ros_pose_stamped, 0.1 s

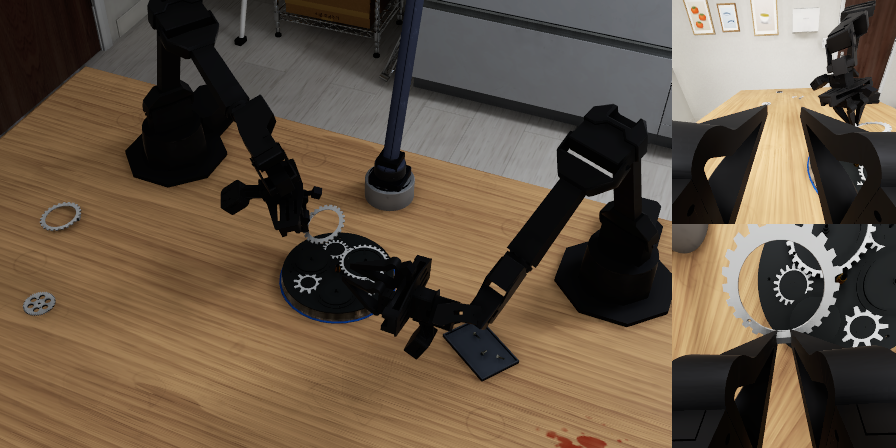R 235 -78 86, -27 14 -95, 86 47 -18, 11. L 416 102 202, 0 -100 1, -100 0 -10, 30. Camera 1323 502 1231, -66 -31 -68, -41 91 -1
right_pose: {position: {x: 0.2355, y: -0.0783, z: 0.0864}, orientation: {x: -0.513, y: -0.844, z: 0.010, w: 0.154}}
right_gripper: {position: 0.0110}
left_pose: {position: {x: 0.4159, y: 0.1024, z: 0.2018}, orientation: {x: 0.474, y: -0.521, z: 0.526, w: 0.477}}
left_gripper: {position: 0.0302}

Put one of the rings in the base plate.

right_pose: {position: {x: 0.2514, y: -0.0884, z: 0.0783}, orientation: {x: -0.546, y: -0.835, z: 0.026, w: 0.054}}
right_gripper: {position: 0.0010}
